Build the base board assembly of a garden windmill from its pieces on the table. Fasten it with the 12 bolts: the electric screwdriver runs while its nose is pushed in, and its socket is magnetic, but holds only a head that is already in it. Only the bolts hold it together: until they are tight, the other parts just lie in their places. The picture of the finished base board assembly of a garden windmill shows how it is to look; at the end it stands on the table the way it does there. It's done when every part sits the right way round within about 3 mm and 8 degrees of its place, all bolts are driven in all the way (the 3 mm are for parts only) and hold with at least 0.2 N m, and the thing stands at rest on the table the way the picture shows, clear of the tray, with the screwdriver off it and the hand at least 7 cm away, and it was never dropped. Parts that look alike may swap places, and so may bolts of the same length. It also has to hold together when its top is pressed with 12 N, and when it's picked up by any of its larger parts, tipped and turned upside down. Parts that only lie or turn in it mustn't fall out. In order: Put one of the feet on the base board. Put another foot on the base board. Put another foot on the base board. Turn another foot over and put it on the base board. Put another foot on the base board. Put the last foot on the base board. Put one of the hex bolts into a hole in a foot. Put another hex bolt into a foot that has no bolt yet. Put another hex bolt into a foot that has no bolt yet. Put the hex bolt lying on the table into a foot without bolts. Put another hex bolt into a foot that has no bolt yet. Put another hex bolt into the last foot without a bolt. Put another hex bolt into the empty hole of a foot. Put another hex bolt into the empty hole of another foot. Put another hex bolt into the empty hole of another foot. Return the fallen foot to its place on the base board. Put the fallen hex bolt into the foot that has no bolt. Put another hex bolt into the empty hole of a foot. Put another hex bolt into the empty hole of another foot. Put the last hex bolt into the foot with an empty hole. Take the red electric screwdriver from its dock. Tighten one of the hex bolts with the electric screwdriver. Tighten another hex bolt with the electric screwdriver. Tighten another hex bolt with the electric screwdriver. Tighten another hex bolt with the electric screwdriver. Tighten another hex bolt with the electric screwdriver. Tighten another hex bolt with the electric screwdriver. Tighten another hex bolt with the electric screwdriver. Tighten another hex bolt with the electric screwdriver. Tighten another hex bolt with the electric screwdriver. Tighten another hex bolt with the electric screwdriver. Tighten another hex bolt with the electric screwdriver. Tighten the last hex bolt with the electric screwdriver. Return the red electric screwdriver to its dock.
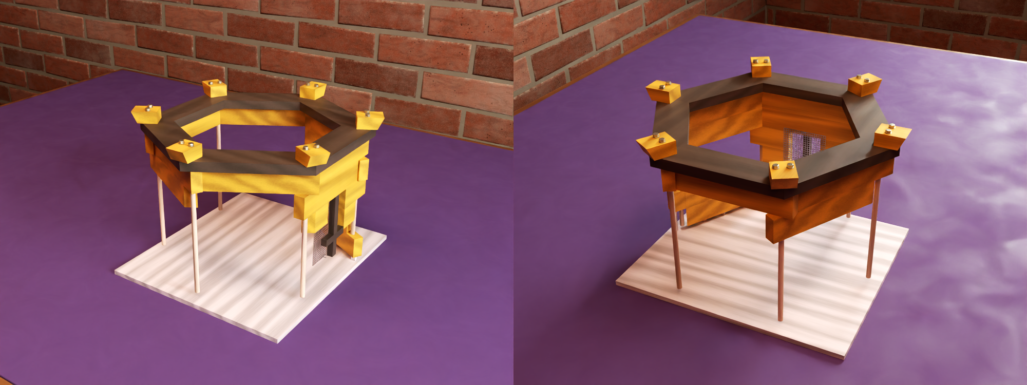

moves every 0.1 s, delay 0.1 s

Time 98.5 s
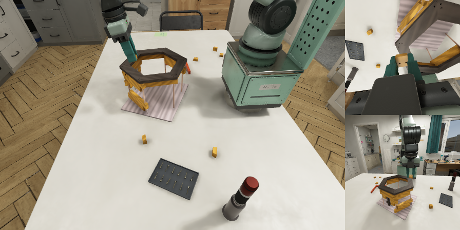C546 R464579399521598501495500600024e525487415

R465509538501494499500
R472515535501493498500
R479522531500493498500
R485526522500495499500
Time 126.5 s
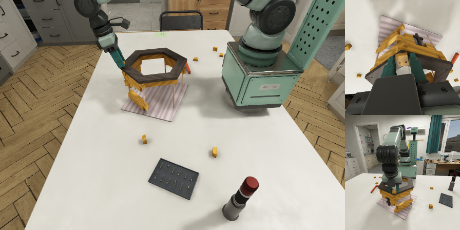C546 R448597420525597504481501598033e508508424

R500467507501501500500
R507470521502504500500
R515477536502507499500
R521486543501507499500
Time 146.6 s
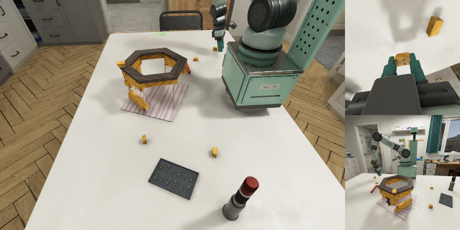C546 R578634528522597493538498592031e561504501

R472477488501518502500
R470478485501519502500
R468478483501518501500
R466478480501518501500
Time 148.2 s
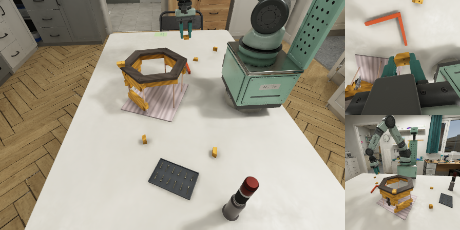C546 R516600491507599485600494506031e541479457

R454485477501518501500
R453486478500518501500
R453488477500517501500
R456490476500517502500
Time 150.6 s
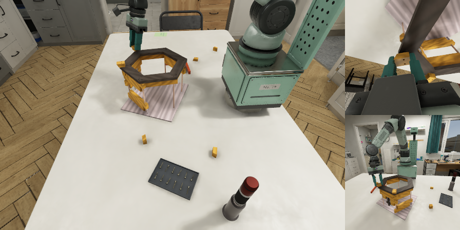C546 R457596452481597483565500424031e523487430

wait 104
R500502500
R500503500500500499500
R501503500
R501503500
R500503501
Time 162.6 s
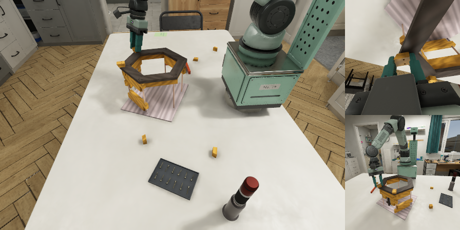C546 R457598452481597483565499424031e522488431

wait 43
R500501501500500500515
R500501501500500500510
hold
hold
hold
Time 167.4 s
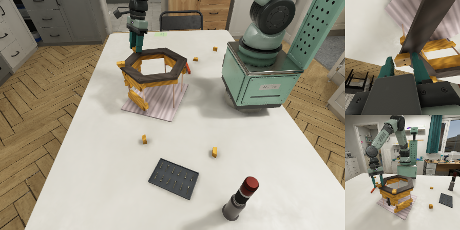C546 R457598453481597483565499424041e522489431

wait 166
R501494500
R502487500
R504479504501500501500
R506472509502500502500
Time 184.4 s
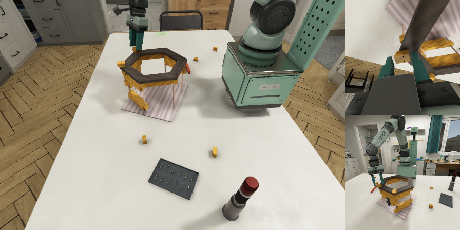C546 R458594453481597483566499424041e523487431

R515475520504499504500
R526482531507498506500
R533491537509498506500
R536498537510498505505
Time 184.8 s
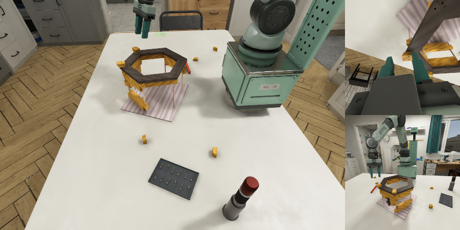C546 R466584463474596491566511426041e533479432

R538503536510499504500
R540506535510499503500
R541508533510499501500
R541510531510499500500
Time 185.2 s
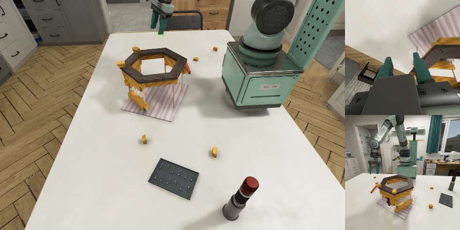C546 R484586478469595505567525430046e543473437

R542511531510499499500
R542512531510500498500
R541513530510500497500
R542515530510500496500
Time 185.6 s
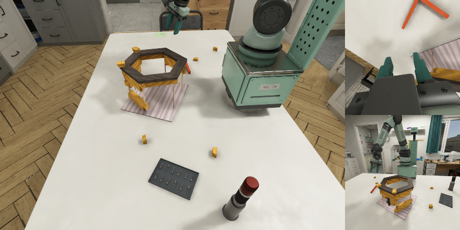C546 R502591492471594519568534435046e550470443

R541517531510500494500
R539518531510500494500
R539519532510500493500
R538518532509501492500
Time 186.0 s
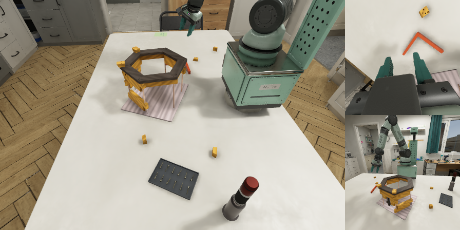C546 R520598505479592533571537441046e555471456

R537518533509501491500
R536518534508501490500
R536520534507501489500
R536522533507502489500
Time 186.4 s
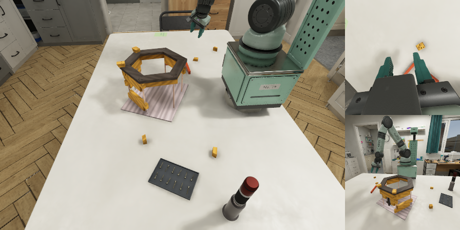C546 R537607520493589544576534445046e554477467

R537522532507502488500
R537522530505502487500
R537525529504502486500
R536527526504503485500
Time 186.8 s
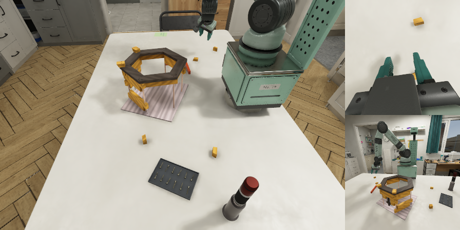C546 R555618535513584552581522445046e545491480

R534527523503503484500
R530525518501503485500
R524524514500503487500
R516520510500502490500
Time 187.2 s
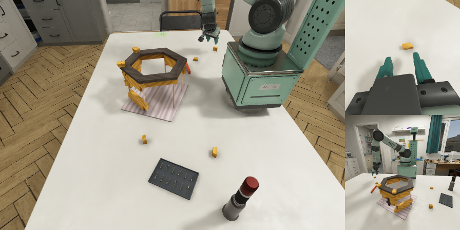C546 R568629543532579553581506442046e534505485

R509515506500501494500
R505512504
R503508502
hold
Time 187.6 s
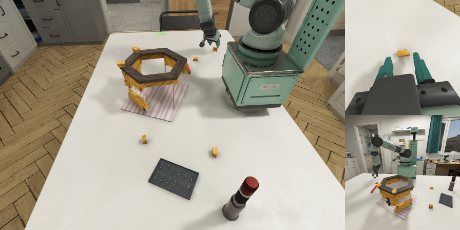C546 R572635546538576552581500441046e527516486

hold
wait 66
R502504501
R504510503
R505515504
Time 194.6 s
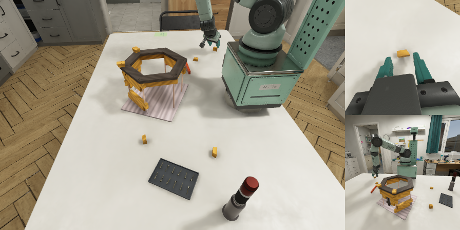C546 R572636546538576552581500441046e528517487

R505517505
R504515505
R503512504
R501507503
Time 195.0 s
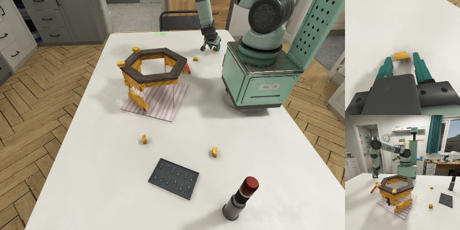C546 R574643548538576552581500441046e530525493

hold
R501500500500501500500
R501500500500501500460
R500500500500500500460
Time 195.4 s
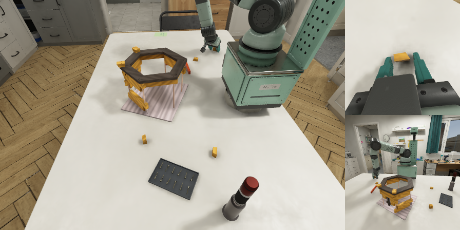C546 R575645549538576552580500440046e530525493

R500500500500500500460
R500500500500500500490
R500500500500500500490
R500500500500500500490
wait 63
R500496500
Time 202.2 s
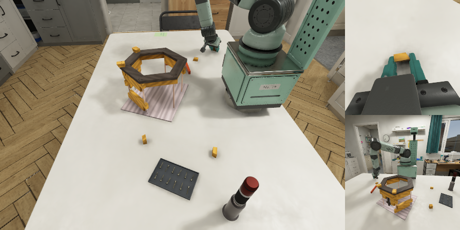C546 R575645549539576552580500440031e530525493

R499489500
R497482498498499501500
R493475494495497504500
R488471488491495506500
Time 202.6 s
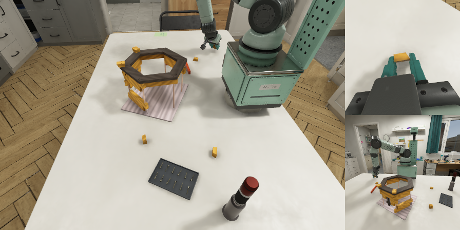C546 R573637547535579550581500442031e532516491

R482470482488494508500
R478470476486494509500
R474470472485493508500
R472473468484492507500
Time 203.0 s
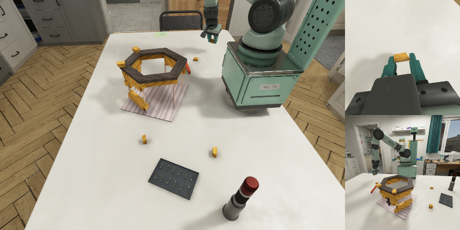C546 R565625539522590538586500449031e539501486

R473475465484493507500
R473476461484493507500
R474476460484492506500
R475477458484492506500
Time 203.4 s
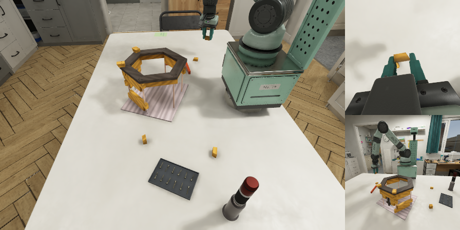C546 R553614524509598518591499459031e543487474

R475478455484492505500
R475478453484492504500
R476479454485493504500
R476480453484493504500
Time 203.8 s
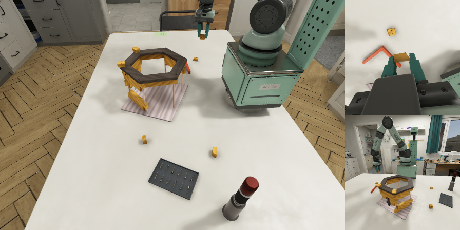C546 R542604504500600496596499471031e547478463

R477482452484492503500
R478482451484491502500
R478482451484491502500
R478482451484491502500
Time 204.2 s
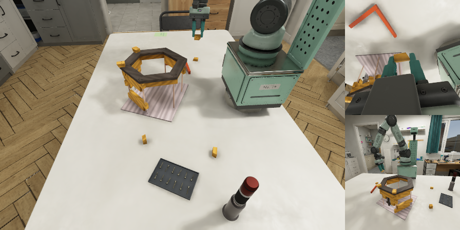C546 R532596483498596473599498484031e550473455

R477483451484491501500
R478486450483491501500
R479488449483491501500
R482490449483491500500
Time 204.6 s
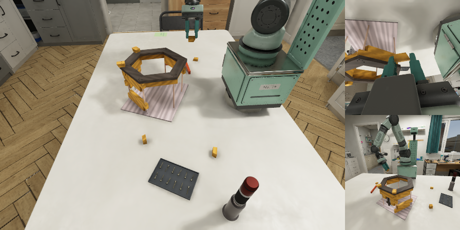C546 R522589462501587451600498498031e550472451

R484493449483491499500
R487498454484491499500
R491503461486492500500
R494508470488494499500
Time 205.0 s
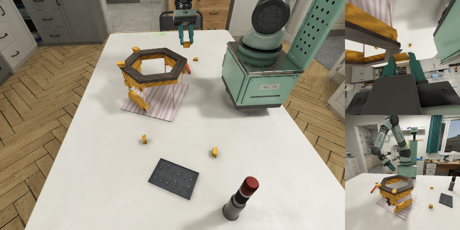C546 R516587441510573433599498513031e544475450

R497513481491496499500
R499516490494497500500
R499515496
R499510500
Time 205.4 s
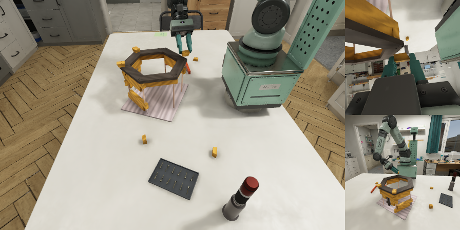C546 R515593433515565425598500519031e536481453

R500505501
R500501500
hold
hold
hold
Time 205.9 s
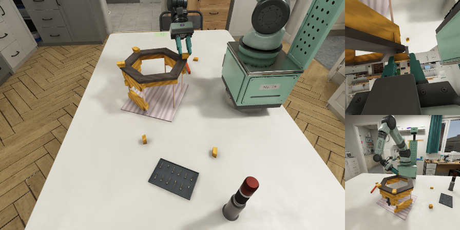C546 R514594433515565425598500519031e534483454

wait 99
R500501500
R500502500
R500502499
R500502499
R500503500
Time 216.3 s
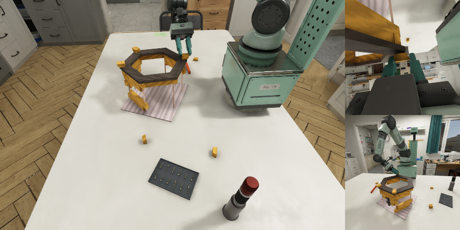C546 R514595433515565425598500519031e533483454

R500503500
R500502500
hold
R500502500
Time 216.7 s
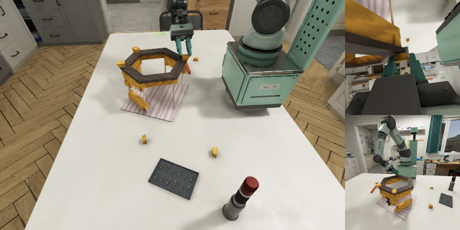C546 R515596433515565425598500519031e533484454

hold
R500501500500500500500
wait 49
R500501500500500500514
R500501500500500500510
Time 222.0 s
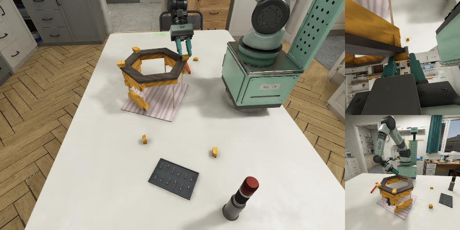C546 R515596433515565425598500519031e532484455

hold
hold
hold
hold
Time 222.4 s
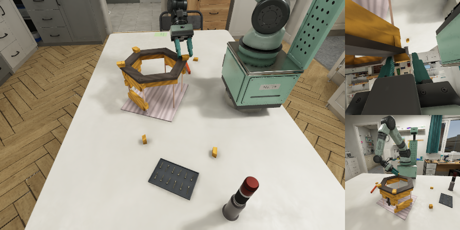C546 R515597433515565425598500519041e532485455

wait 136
R499495502
R499489506
R498479510
R497471512501500499500
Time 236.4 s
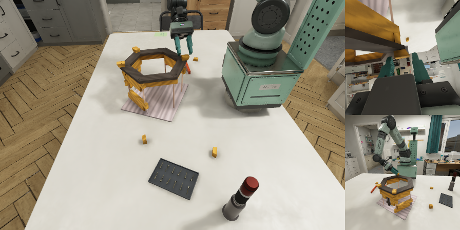C546 R514593435515565425598500519041e534483454

R498472513505503495500
R499479513509507491500
R501485513511509490500
R502491514511509490497
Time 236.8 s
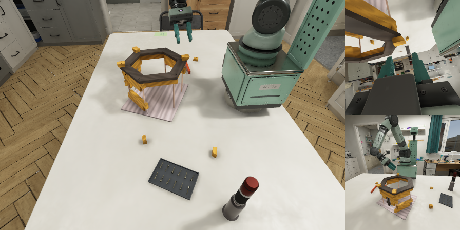C546 R514582440516570430599489512041e541477450

R502494515511509490500
R502495515511510490507
R504497515511510490500
R505499514511510490500
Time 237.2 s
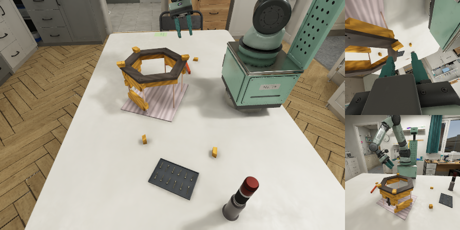C546 R515579447518578440596474494038e545473446

R506501515511510490500
R506503516511510490500
R507504516511511490500
R508505515511511490500
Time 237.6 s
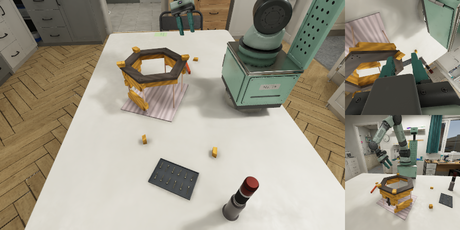C546 R518580454522584450589462474038e546472443

R508506514510510491500
R508508515511510491500
R509509515511511491500
R509509515511511491500
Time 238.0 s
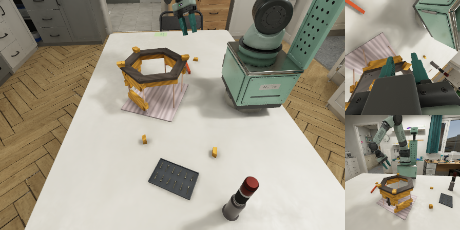C546 R521583460527588460577456453038e544473442

R509510516510511491500
R508511516510511491500
R507512517511511491500
R507514518511511491500
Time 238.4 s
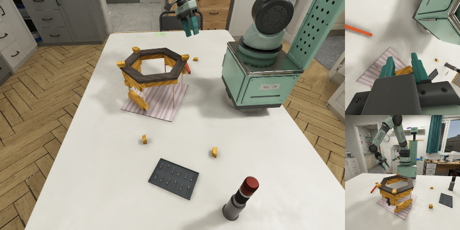C546 R525588467533589469560455434038e540475441

R505515519511511491500
R504516520511511491500
R502516522510511491500
R501517525511512491500
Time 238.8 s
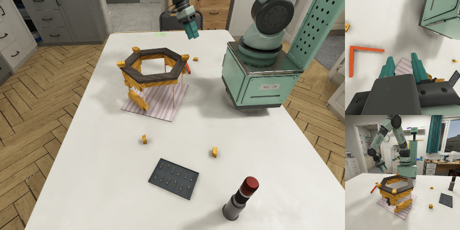C546 R527595476541588477541459419038e531481441

R500519525511512491500
R499520526510511491500e476527509
R500522529510511491500
R500524532510511491500
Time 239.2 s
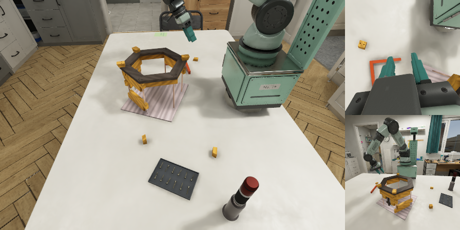C546 R527603488550585482520468407038e520493444

R500525533510511491500
R499526534510511491500
R500529536511512491500
R502531535510512491500
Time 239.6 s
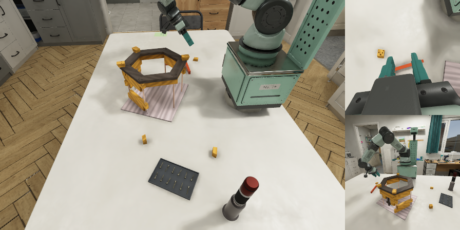C546 R527614503559580485499481402038e510511451

R506531531509511492500
R508531527508510492500
R508527519507508493500
R509524513505507495500
